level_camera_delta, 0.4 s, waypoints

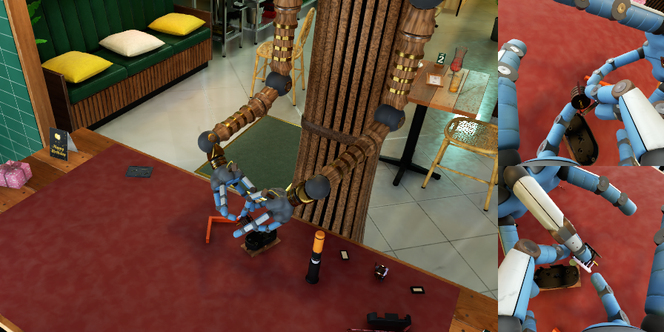R 17 1076 1215, 46 63 -63, -81 58 -1, 56, tips 0 -38 179, 145 0 159, 0 38 179, -145 0 159. L 41 1082 1185, -78 62 10, -54 -74 39, 26, tips 0 22 178, 116 0 177, 0 -24 178, -116 0 177. Base. Camera 1267, 2 58 81, 100 -4 0

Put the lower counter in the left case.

R431477549523518506501t500500500i501500499m500500500r499500499 L504502503499502495486t500488494i500500499m500518491r500500499 B500500500
